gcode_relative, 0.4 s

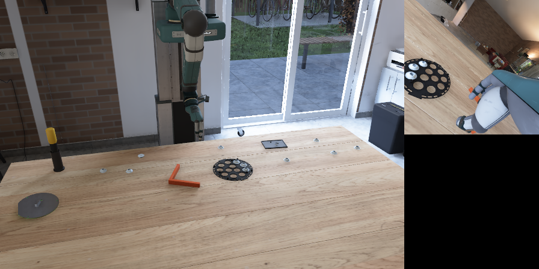R 368 12 126, 18 1 -98, 98 -4 18, 26, tips 15 18 125, 15 75 126, 6 43 74. Base. Camera 1682 -269 803, -87 20 -45, 22 97 -1

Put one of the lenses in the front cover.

G91 G1 X-5.7 Y-84.6 Z-15.6 A0.0 B3.9 C-15.4 S25.8
